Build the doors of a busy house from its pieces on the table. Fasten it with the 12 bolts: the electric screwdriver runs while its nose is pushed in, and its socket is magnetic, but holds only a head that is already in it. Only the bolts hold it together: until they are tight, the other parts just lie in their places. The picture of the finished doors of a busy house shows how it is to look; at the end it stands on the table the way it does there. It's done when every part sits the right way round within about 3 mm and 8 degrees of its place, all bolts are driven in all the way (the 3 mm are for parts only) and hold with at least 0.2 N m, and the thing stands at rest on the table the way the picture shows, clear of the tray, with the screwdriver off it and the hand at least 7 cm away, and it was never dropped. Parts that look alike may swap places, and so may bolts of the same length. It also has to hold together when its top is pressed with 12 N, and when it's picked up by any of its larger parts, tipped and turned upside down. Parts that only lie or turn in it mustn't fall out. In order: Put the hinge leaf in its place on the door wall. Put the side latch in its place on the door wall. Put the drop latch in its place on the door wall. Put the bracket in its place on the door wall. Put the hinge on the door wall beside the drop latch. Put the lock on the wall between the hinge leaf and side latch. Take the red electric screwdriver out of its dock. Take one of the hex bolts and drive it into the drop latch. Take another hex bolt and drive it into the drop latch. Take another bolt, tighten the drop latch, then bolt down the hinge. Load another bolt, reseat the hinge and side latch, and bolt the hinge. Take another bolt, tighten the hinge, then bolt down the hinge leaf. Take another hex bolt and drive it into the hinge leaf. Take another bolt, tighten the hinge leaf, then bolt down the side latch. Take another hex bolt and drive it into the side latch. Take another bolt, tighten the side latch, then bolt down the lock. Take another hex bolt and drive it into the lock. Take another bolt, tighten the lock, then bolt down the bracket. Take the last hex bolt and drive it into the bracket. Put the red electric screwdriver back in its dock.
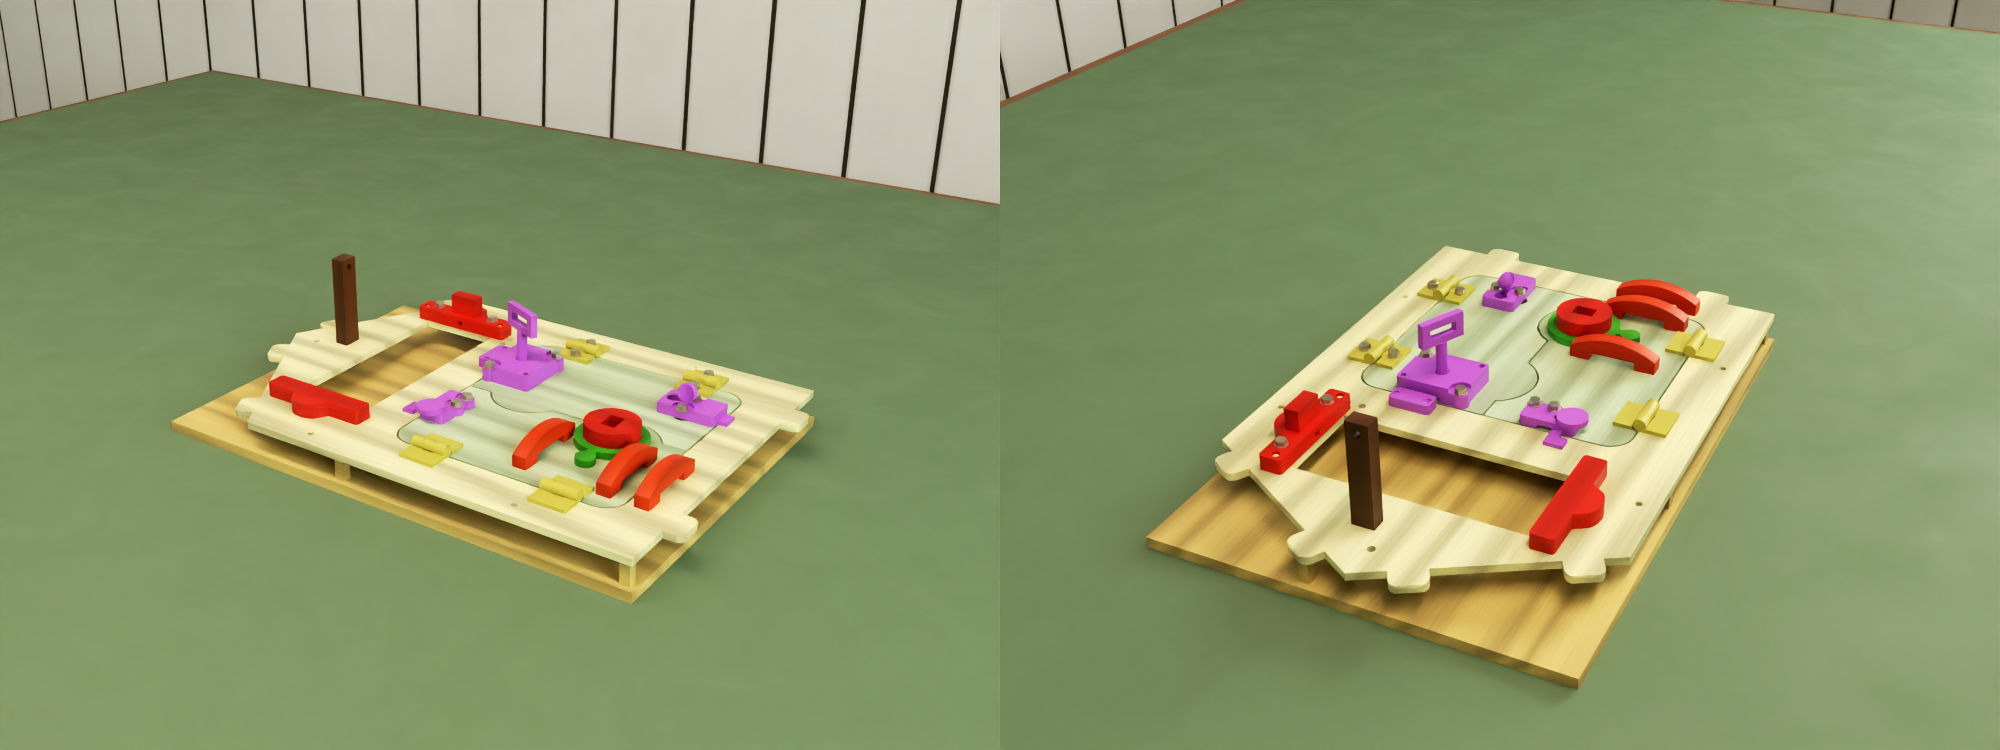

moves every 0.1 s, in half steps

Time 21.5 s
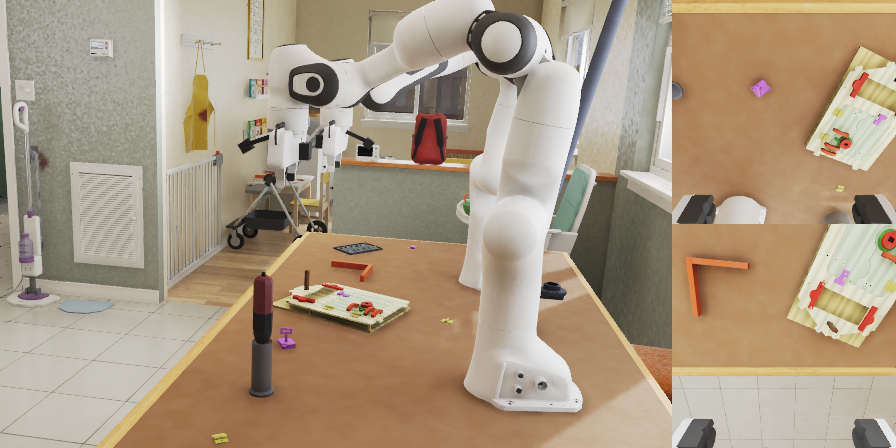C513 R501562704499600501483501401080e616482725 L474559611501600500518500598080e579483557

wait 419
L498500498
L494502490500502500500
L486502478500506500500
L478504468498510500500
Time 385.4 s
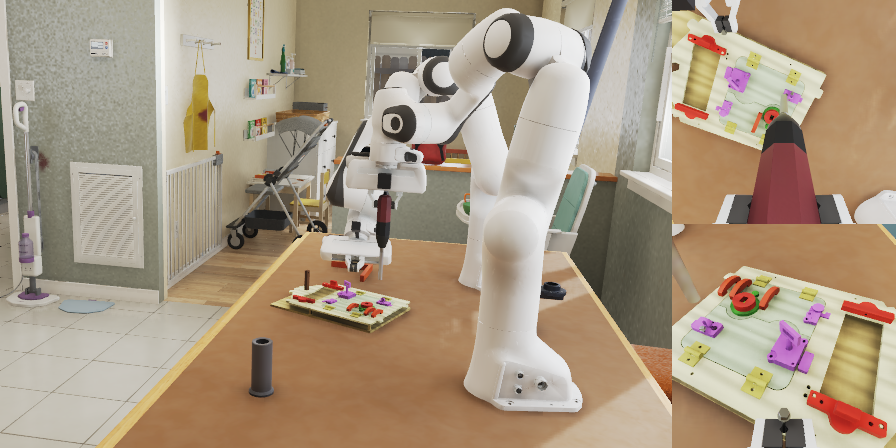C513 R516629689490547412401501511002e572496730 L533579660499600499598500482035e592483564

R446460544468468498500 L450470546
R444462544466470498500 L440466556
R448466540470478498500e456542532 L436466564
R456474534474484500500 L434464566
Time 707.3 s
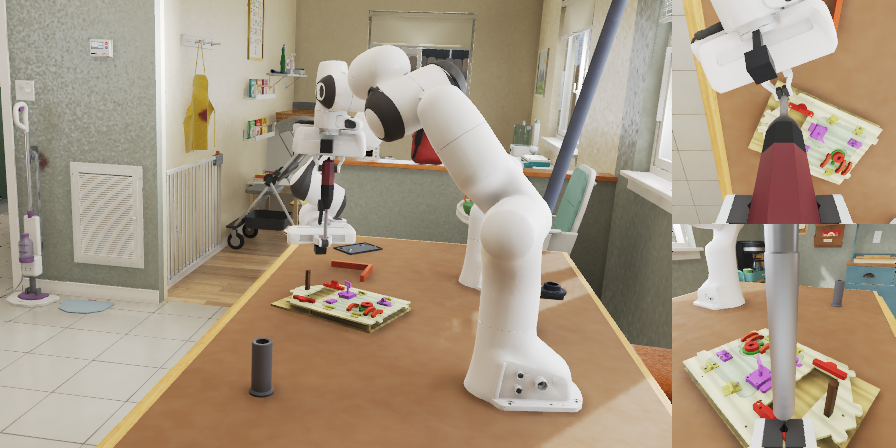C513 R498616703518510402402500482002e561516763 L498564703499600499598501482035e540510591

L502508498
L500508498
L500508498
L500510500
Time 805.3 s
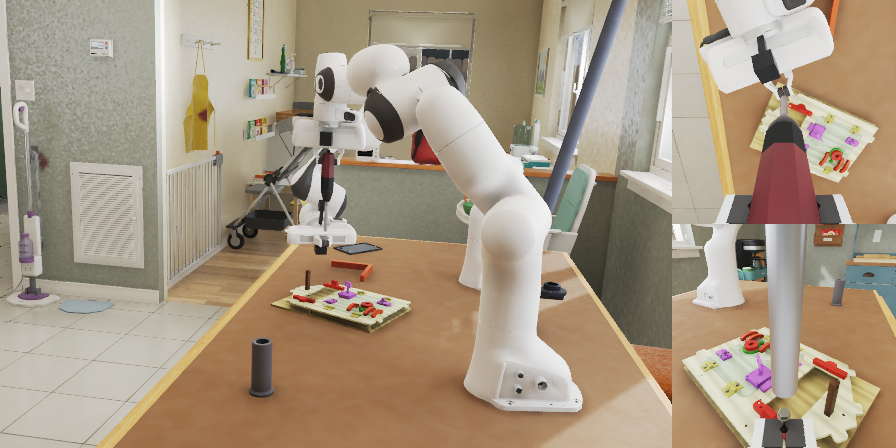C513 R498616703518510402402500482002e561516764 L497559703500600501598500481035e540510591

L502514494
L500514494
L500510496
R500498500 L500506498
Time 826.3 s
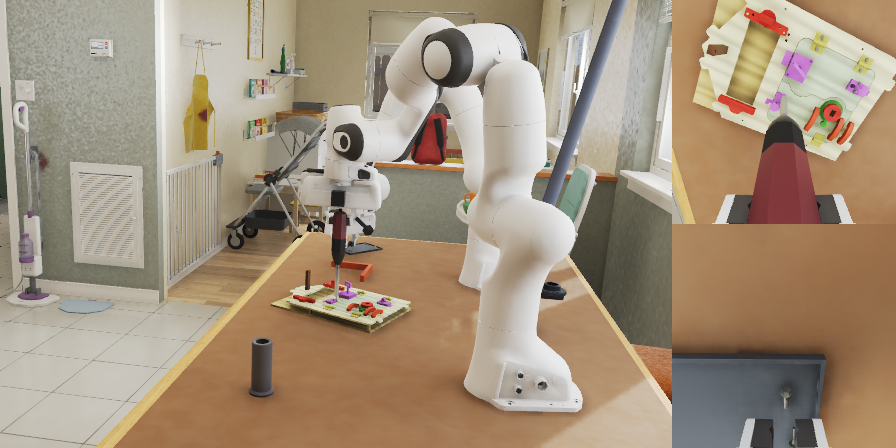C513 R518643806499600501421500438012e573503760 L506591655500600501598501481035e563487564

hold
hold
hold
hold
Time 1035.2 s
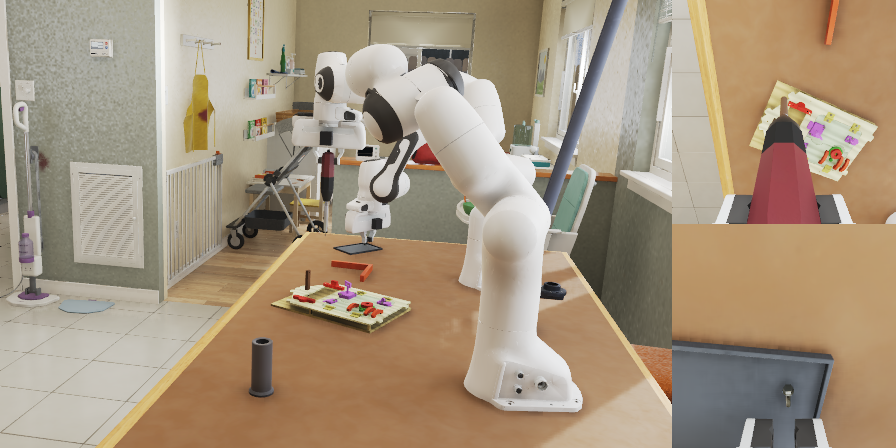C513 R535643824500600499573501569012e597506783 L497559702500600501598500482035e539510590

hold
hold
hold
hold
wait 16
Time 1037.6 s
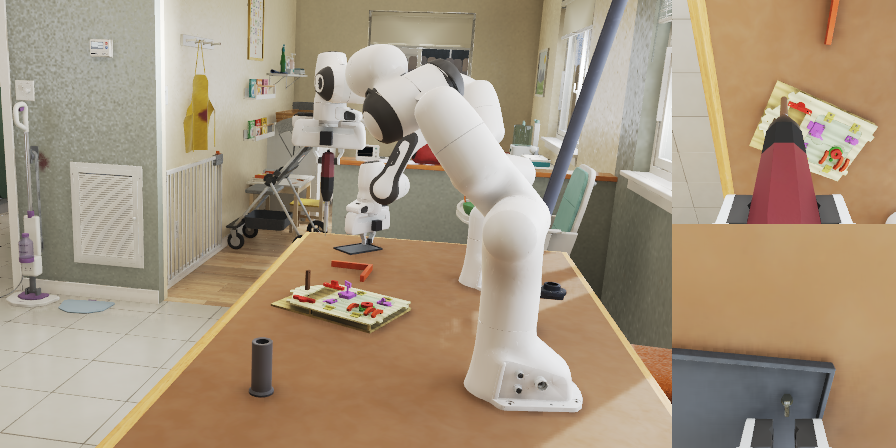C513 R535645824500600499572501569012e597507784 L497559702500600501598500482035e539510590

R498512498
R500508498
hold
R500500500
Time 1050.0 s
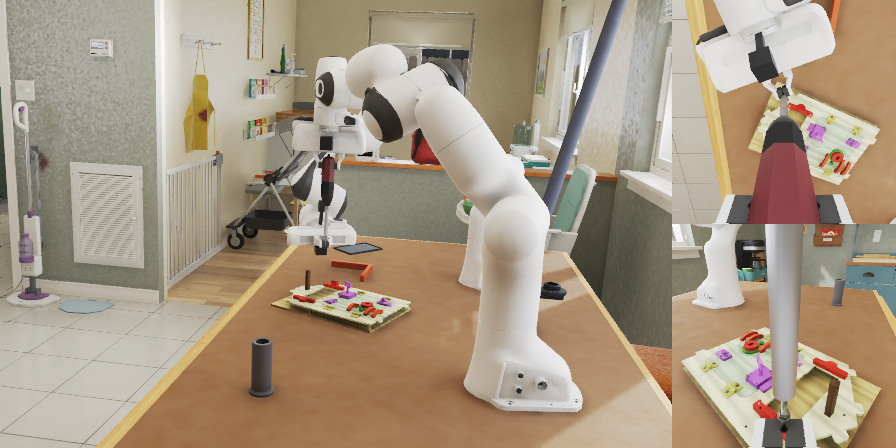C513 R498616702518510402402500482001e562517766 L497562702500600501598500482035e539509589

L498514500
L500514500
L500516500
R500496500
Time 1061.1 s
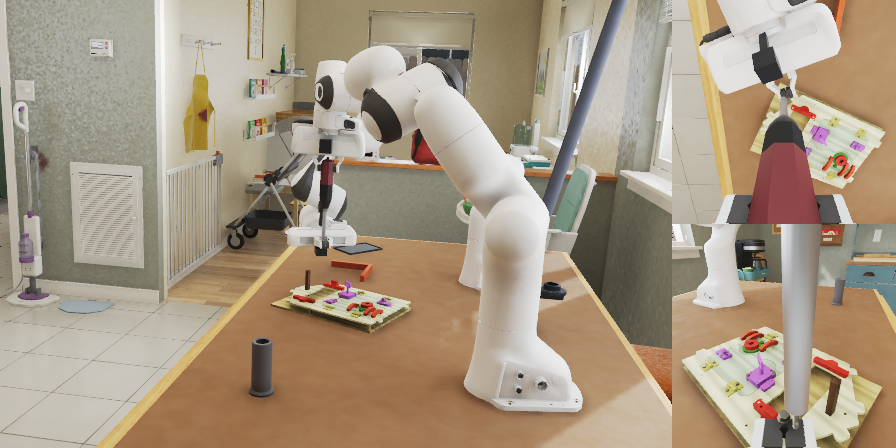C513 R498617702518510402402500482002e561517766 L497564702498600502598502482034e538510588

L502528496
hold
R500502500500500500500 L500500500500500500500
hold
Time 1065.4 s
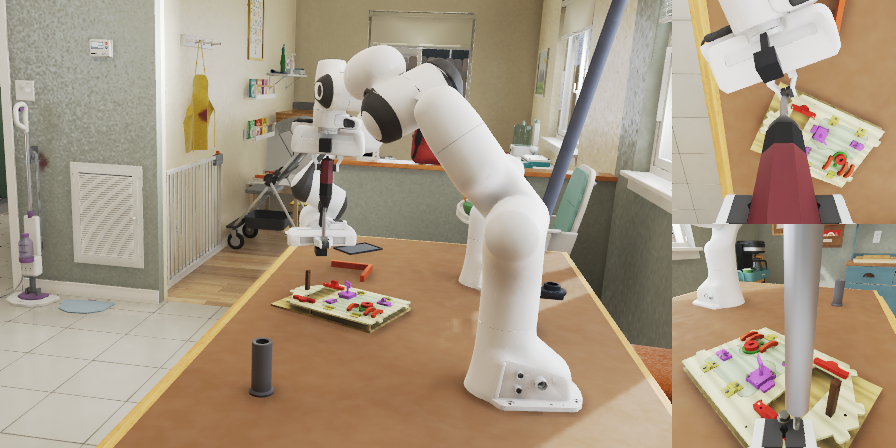C513 R498617702518510402402500482002e561517766 L496563702499600502598502482035e538510588

L500488502
L500484502
L500482502
L500482500
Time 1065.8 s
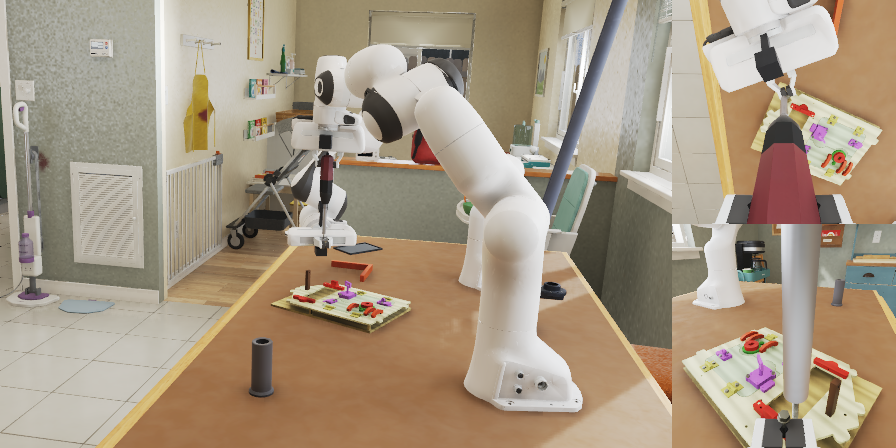C513 R498617702518510402402500482002e561517766 L497561702499600502598501482035e538510589

L500486500
hold
hold
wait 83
L500494498
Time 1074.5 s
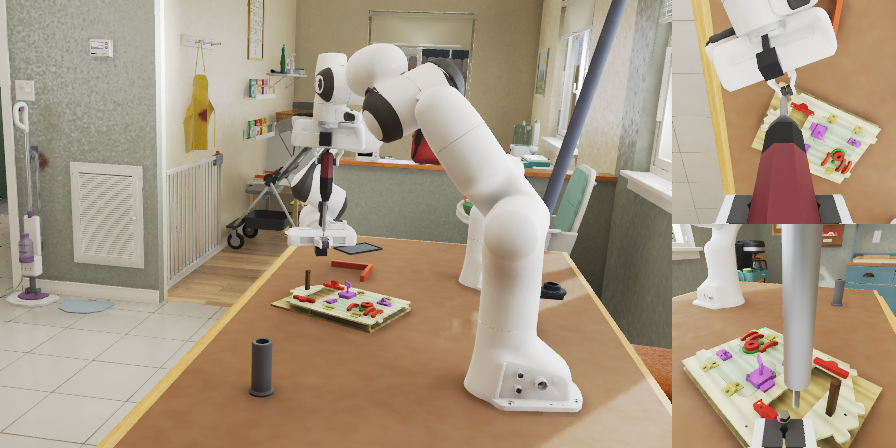C513 R498617702518510402402500482002e561517766 L497559702499600502598502482035e539509589

L502484490
L504480476
L508492460
L516518448
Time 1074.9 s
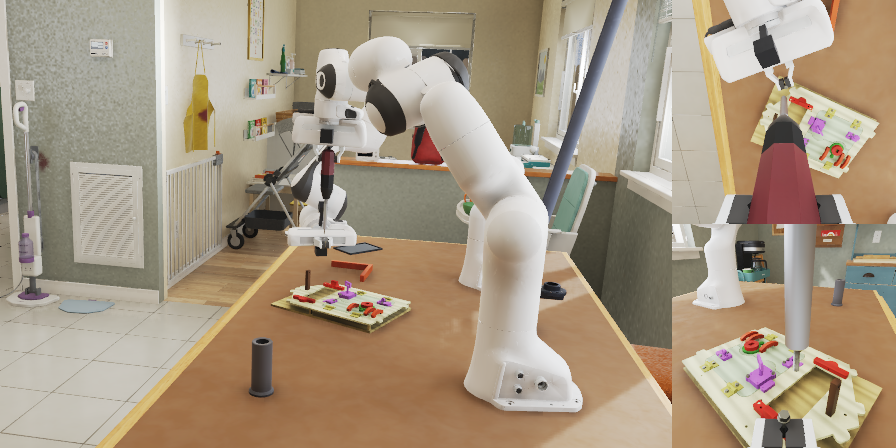C513 R498617702518510402402500482002e561518766 L497557699498600502598502482035e540505584

L526546446
L534564450498500498500
L534570456
R500500500 L528564464498502498500e506488476
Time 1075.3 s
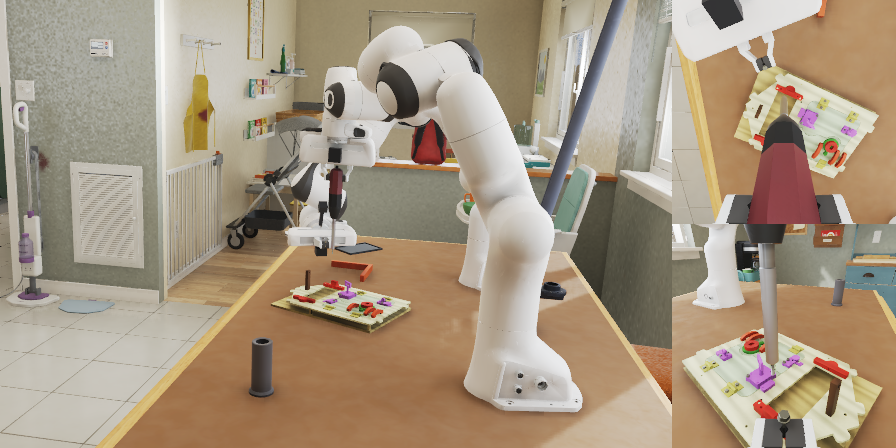C513 R498617702518510402402500482002e561518766 L504570687499600502598502482035e545498575

L524554472
L520544478498500498500
L514536484
L508532488
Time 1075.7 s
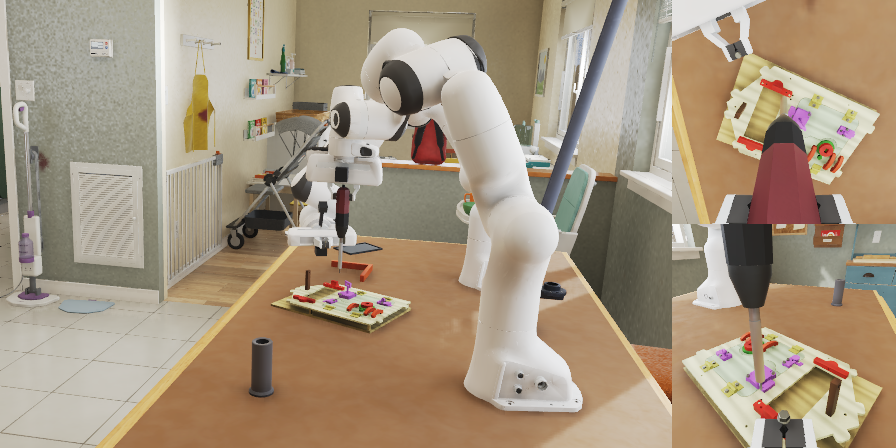C513 R498617702518510402402500482002e561518766 L508581682500600501598501481035e545497572

L504524494
L504518498
L502514500
L500510502
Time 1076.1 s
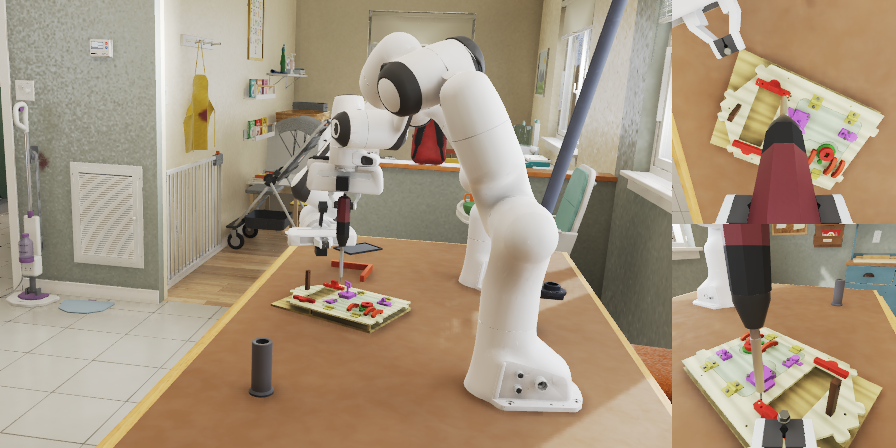C513 R498617702518510402402500482002e561517766 L509586681500600501598500481035e544497572

L498504502
hold
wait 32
L500498500
L500504500
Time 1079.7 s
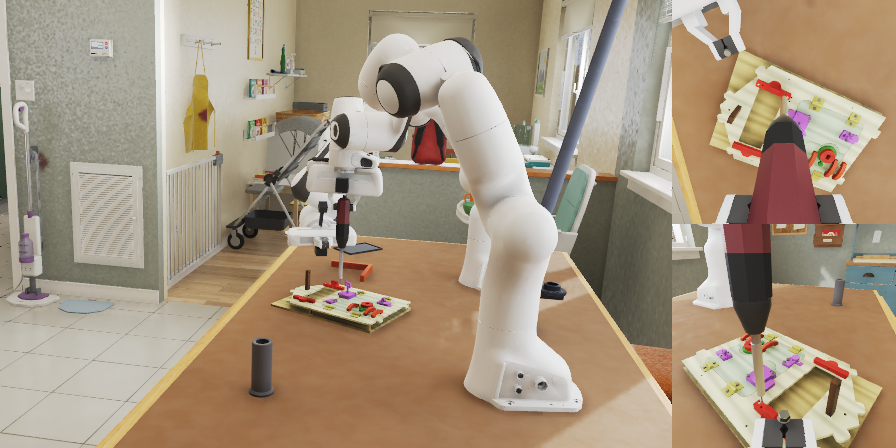C513 R498617702518510402402500482002e561517766 L509587681500600501598500481035e544498572

L500510498
L502510500
L502506502
hold
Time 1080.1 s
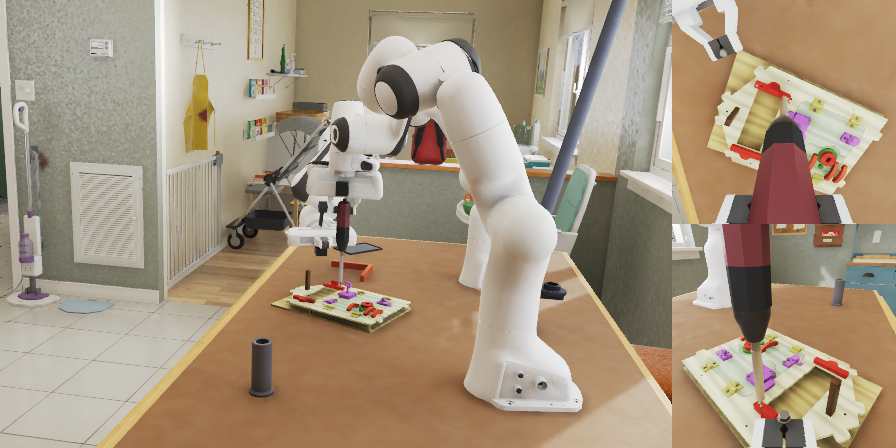C513 R498617702518510402402500482002e561517766 L509589681500600501598500481035e543499573

L500500500
L500500498
L500502498
L500502500
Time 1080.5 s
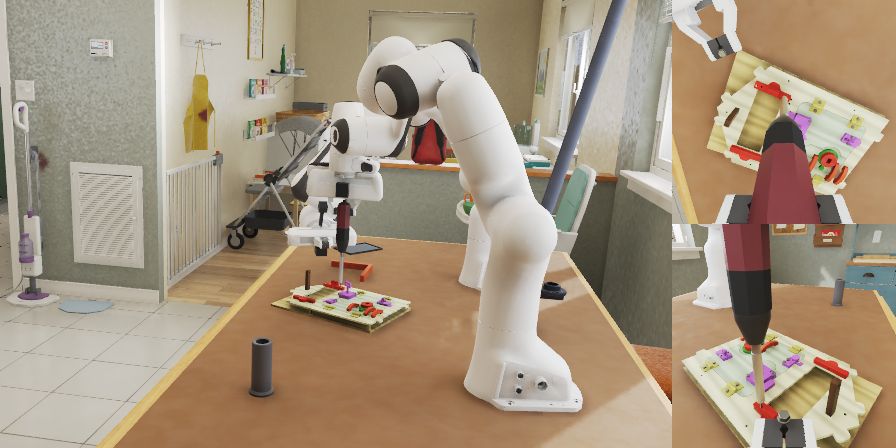C513 R498617702518510402402500482002e561517766 L509590681500600501598500481035e543499573

hold
L502500500
L502502500
L502502500
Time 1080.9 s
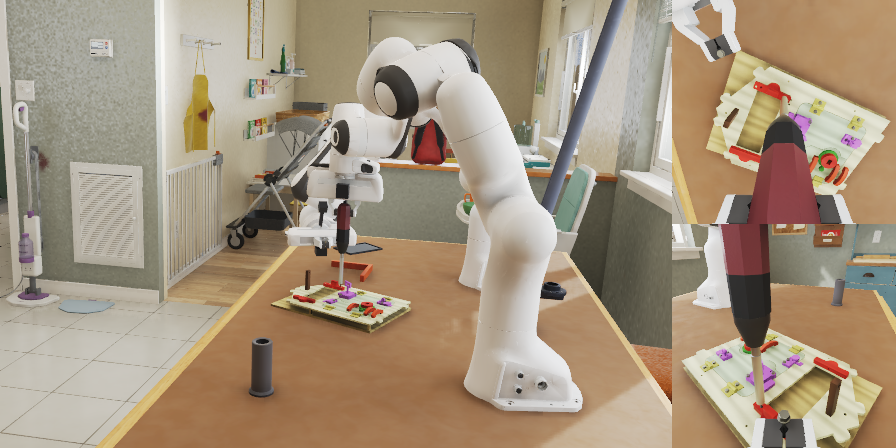C513 R498617702518510402402500482002e561517766 L509591681500600501598501481035e543499573

hold
hold
hold
L500498498
hold
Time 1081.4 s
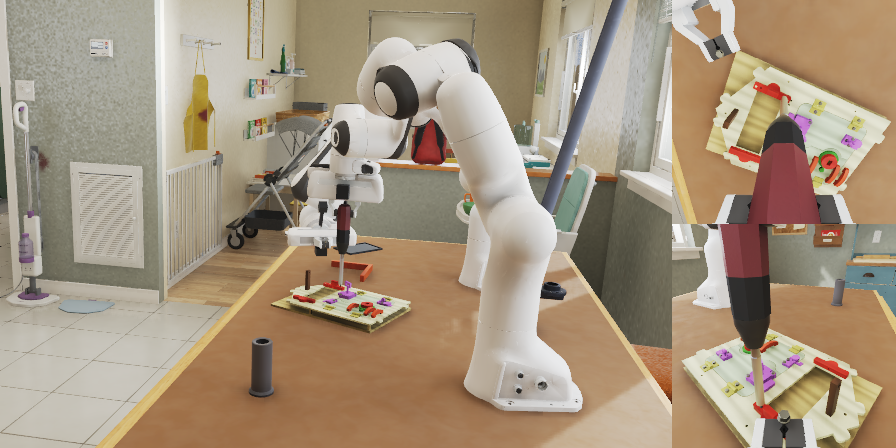C513 R498617702518510402402500482002e561517766 L509591681499600501598501481035e543499573

hold
L502498500498500498500
hold
L502500500
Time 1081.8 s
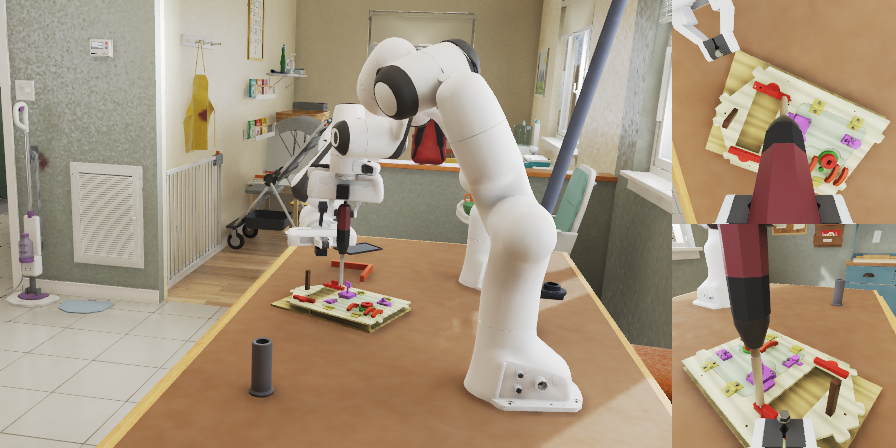C513 R498617702518510402402500482002e561517766 L509591681499600501598501481035e543499573

L500500500
L498498500
hold
hold
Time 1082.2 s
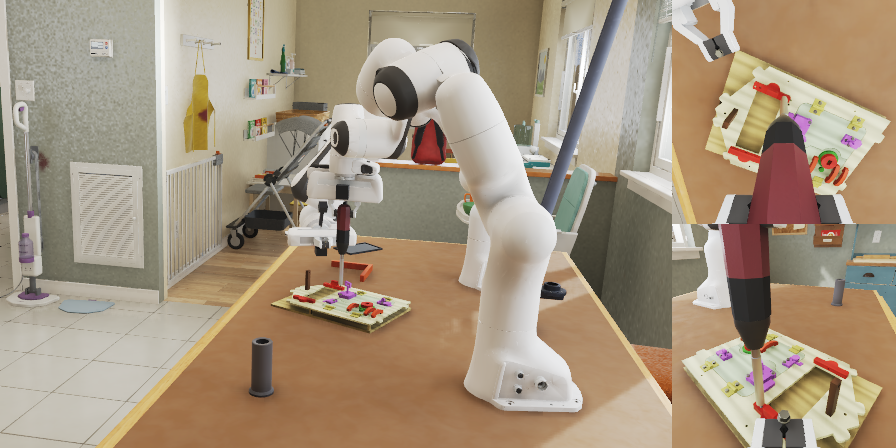C513 R498617702518510402402500482002e561517766 L509591681500600501598500481035e542499573

hold
hold
hold
hold
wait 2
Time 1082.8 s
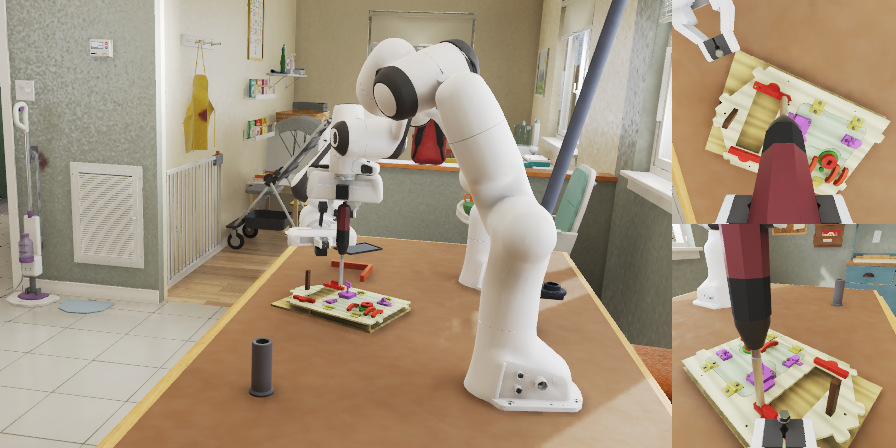C513 R498617702518510402402500482002e561517766 L509591681500600501598500481035e542499573

hold
hold
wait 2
R498504496504498502500 L500498500
R492510488512494504500 L500500500
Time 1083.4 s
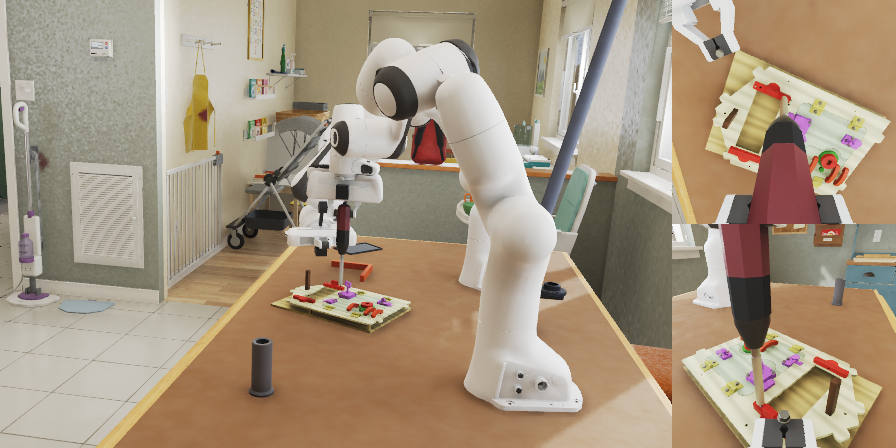C513 R498618702518511402402500482002e561517766 L509591681500600501598500481035e542499573

R488520480520488508500
R484528472528482512500 L500502498
R482534466532476512500 L500504498
R482538460534472512500
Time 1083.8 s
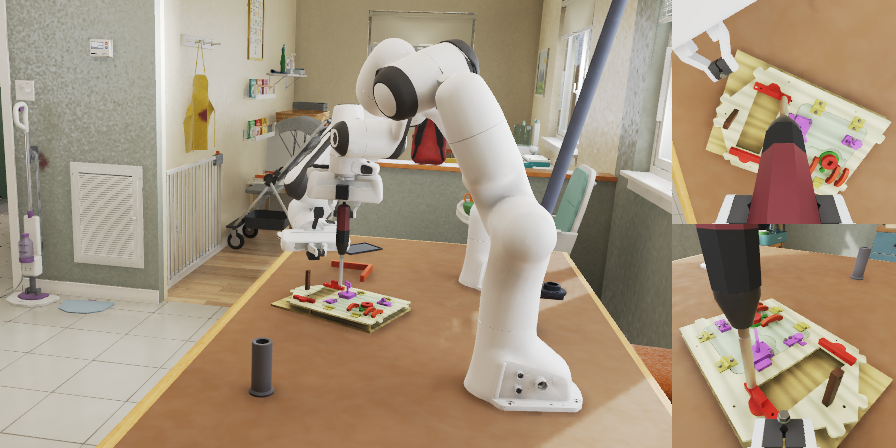C513 R495623697529530409405498469002e557517758 L509591681500600501598500481035e542499573

R484536464534472512500 L502506498
R486530470530472510500 L502508498
R488524476522480506500 L502508498
R494526476510490502500 L502510498
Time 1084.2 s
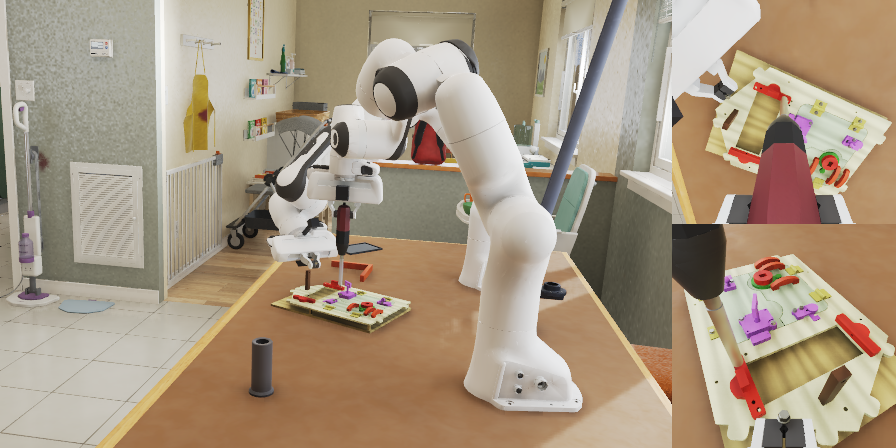C513 R491630690543550425413500450002e552520749 L509592681500600501598501481035e542499573

R498524480
R504522484
R504518490 L502508498
R504516492
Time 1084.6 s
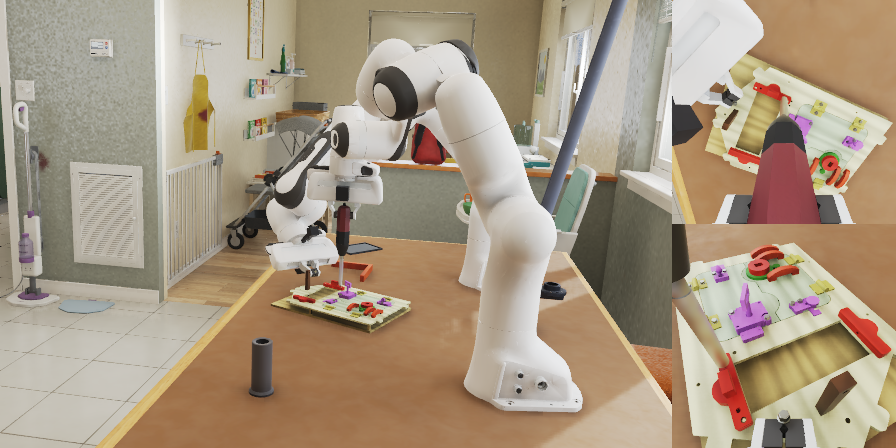C513 R491634687544551426414501449002e550522748 L509592681499600501598501481035e542499573

R504512496
R502508498 L502508498
R500506498
R500506498 L500508500
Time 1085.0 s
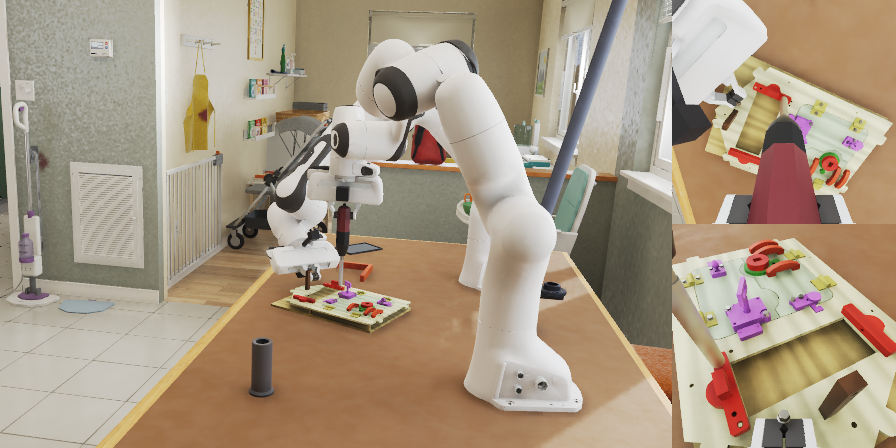C513 R492637686544551426414500450002e549524748 L509592681499600501598501481035e542499573

R500508498
R500508498 L498508498
R500508498
R500508500 L500508496
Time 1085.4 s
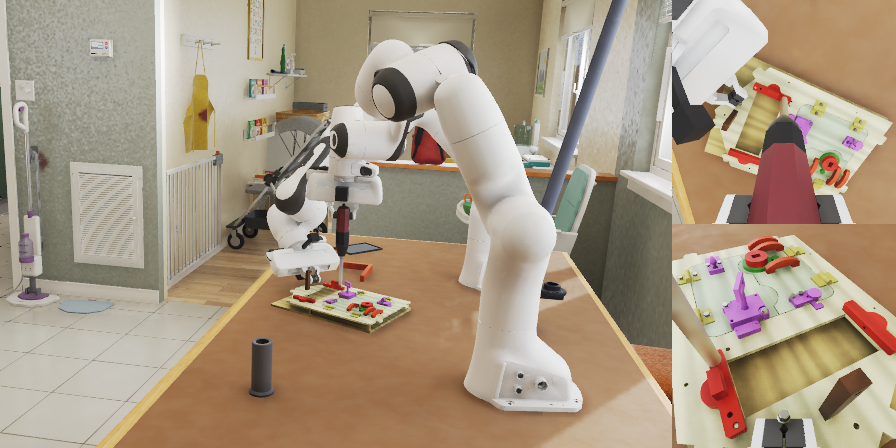C513 R492638686544551426414500450002e548525747 L509592681500600501598500481035e542500573

R500506500 L502508498
R498504502 L502508498
hold
R500502500 L502508498
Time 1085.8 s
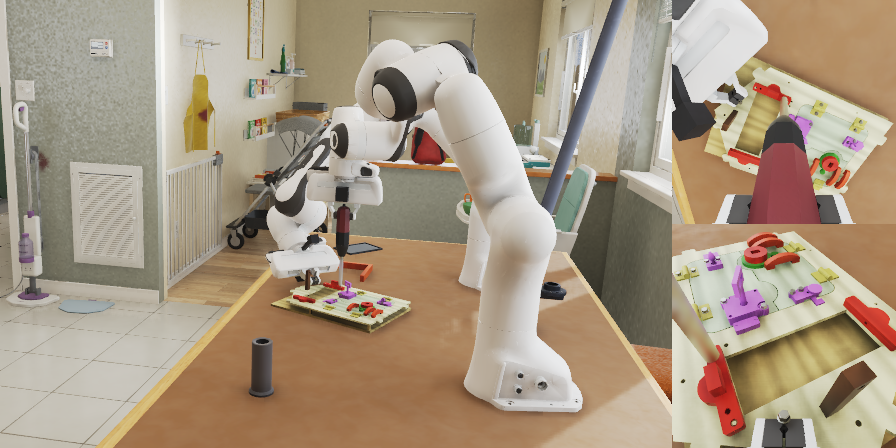C513 R492639686544551426414500450002e548526747 L509592681500600501598500481035e542499573

hold
R500502498
hold
R500502500 L500506498
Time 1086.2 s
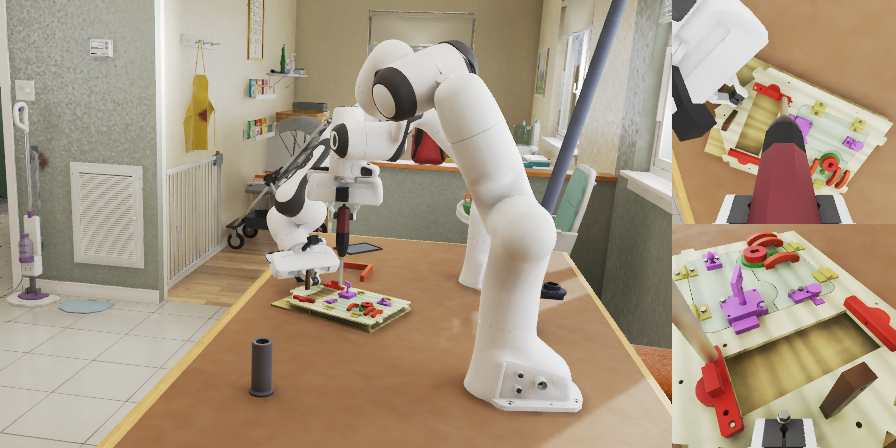C513 R492640685544551426414501450002e548526747 L509593681500600501598500481035e542499573

hold
R500502500
R500502500 L502508496
R500504500
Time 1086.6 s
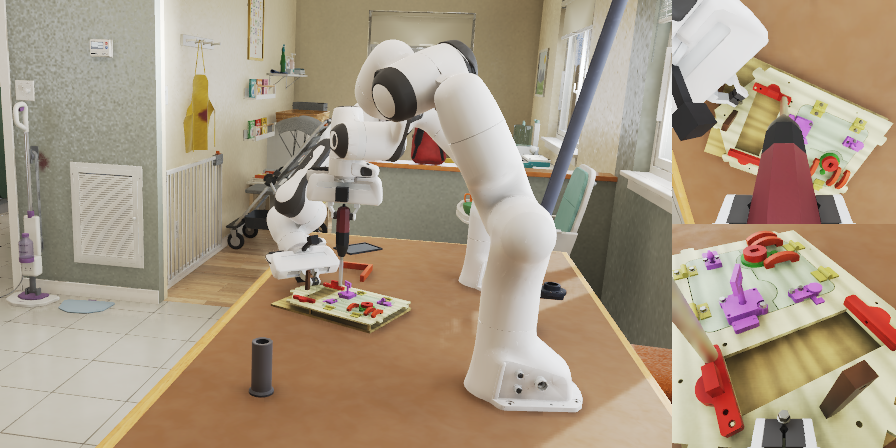C513 R492640686544551426414500450002e548526747 L509593681500600501598500481035e542499573

hold
R500506502
L500508498
hold
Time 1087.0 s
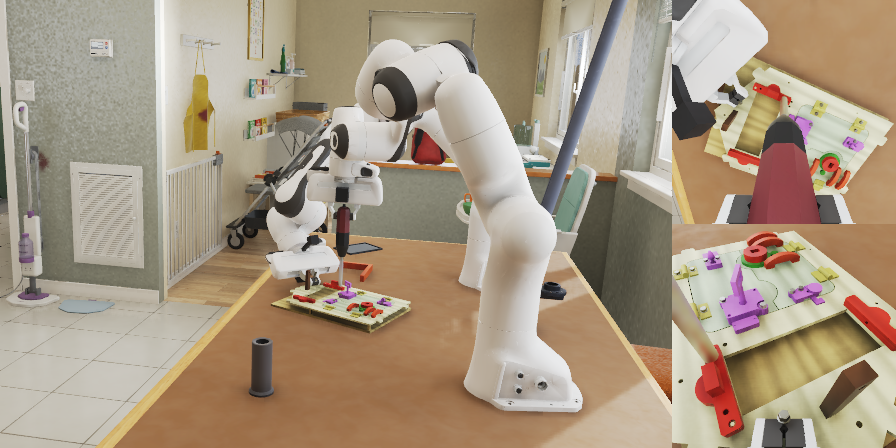C513 R492640686544550426414500449002e548526747 L509593681500600501598500481035e542499573

R498506502502500500500
L502506498
hold
hold
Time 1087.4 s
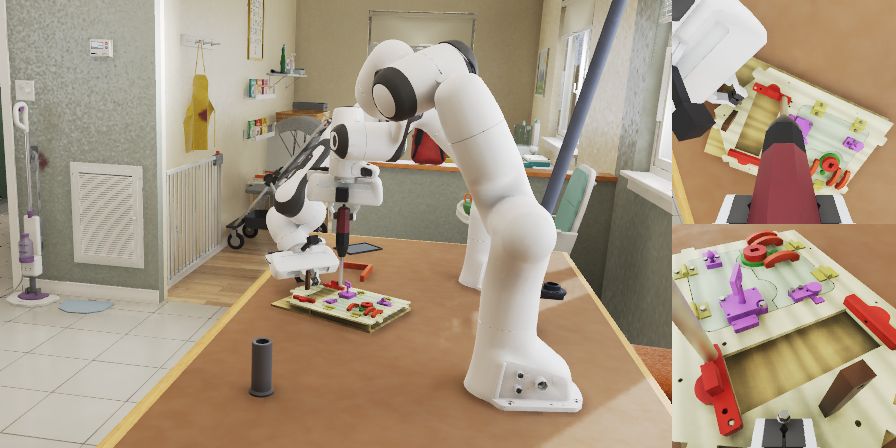C513 R492640686544551426414501449002e547526747 L509593681500600501598500481035e542499573

hold
hold
L502508498
hold
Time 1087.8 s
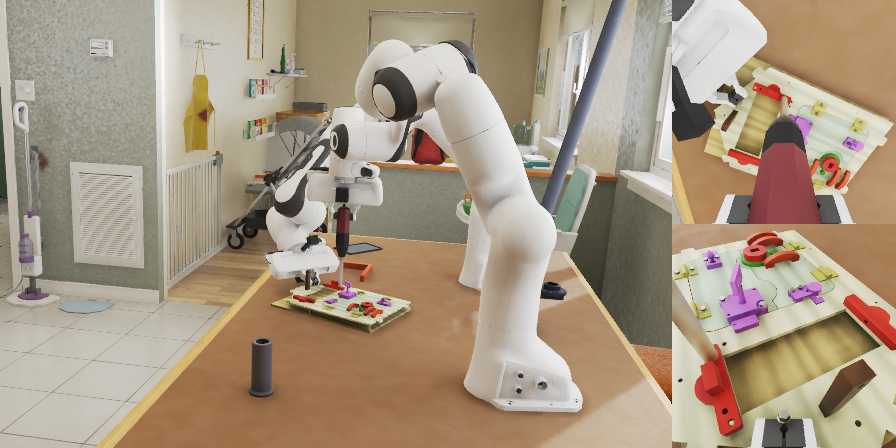C513 R492640686544551426414501449002e547526747 L509593681500600501598501481035e542499573

hold
hold
hold
hold
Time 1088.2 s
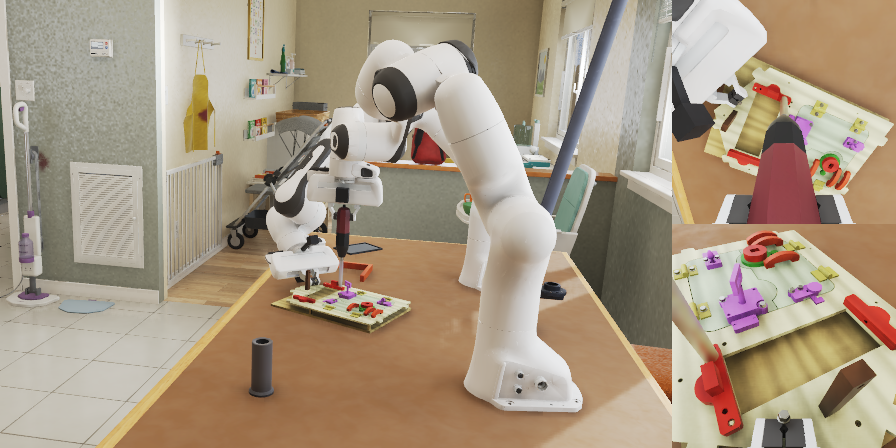C513 R492640686544551426414501449002e547526747 L509593681500600501598501481035e542499573

hold
hold
L502508498
hold
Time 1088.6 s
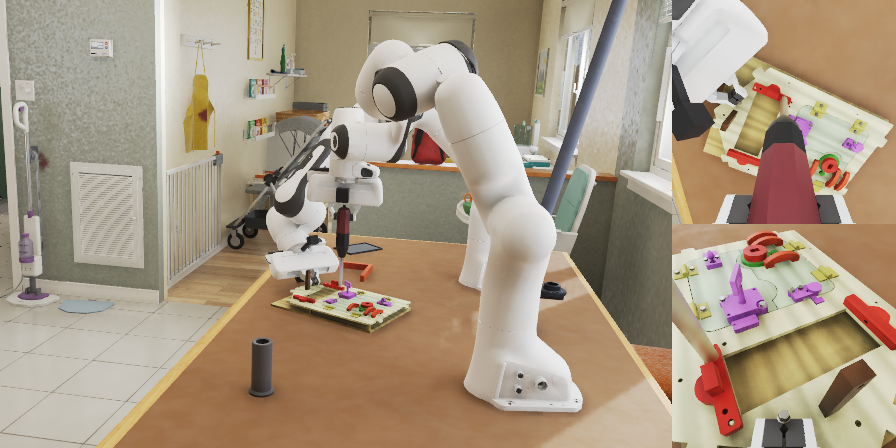C513 R492640686544551426414501449002e547526747 L509593681500600501598501483035e542499573

hold
hold
hold
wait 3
L500508500
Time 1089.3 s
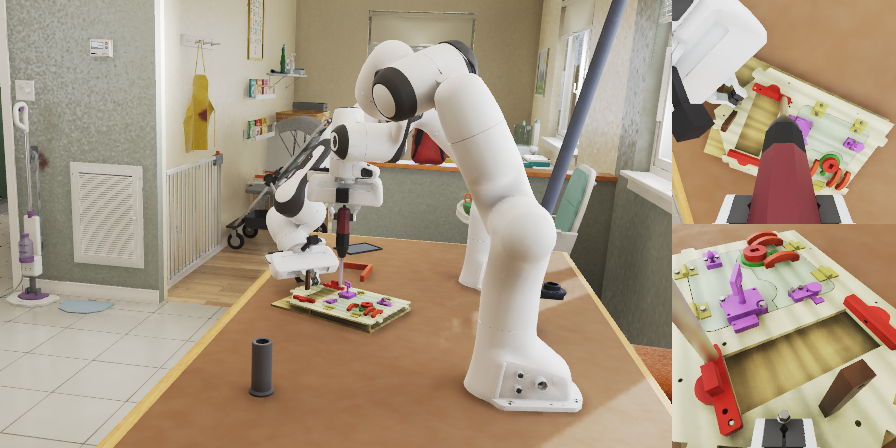C513 R492640686544551426414501449002e547526747 L509593681500600501598501482035e542499573

hold
L502508498
hold
L504508498
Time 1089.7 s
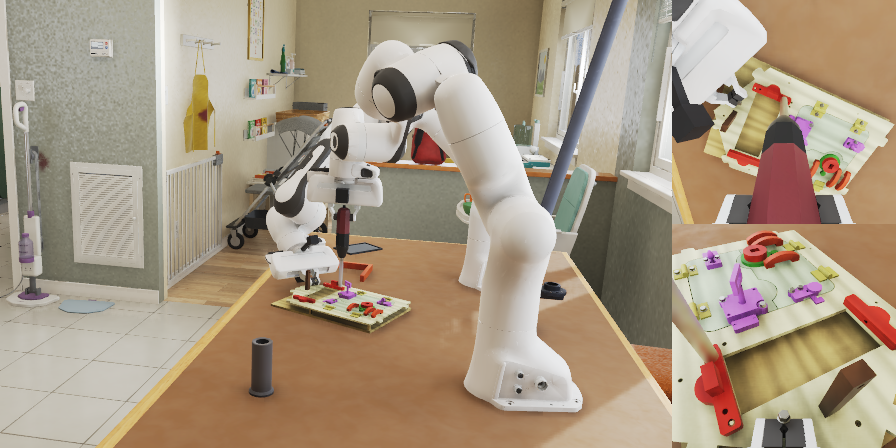C513 R492640686544551426414501449002e547526747 L509593681500600501598501482035e542500574

L502508498
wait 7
L502506498
L502502500
L500498500
L500496500
